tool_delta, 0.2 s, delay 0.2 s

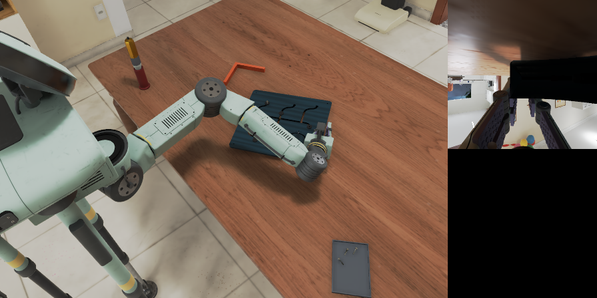R 232 971 884, 32 34 88, -94 0 34, 16. Base. Camera 1014, -8 76 65, 99 11 0

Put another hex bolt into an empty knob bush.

R502499507500500500500 B500500500
